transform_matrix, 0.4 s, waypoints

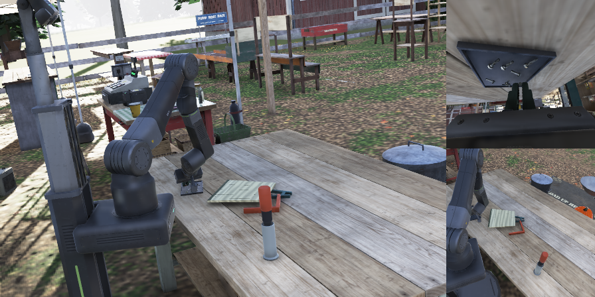R 176 498 28, -26 71 -65, -94 -35 0, 6. Base. Camera 412 -1543 740, -3 96 -27, 99 -1 -11
matrix: 0.227 -0.938 -0.263 0.176 -0.611 -0.347 0.712 0.498 -0.759 -0.001 -0.652 0.028; gripper: 0.006
base: 0.000 0.000 0.000

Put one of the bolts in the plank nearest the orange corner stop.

matrix: 0.359 -0.892 -0.273 0.222 -0.707 -0.452 0.544 0.466 -0.609 -0.002 -0.793 0.048; gripper: 0.005
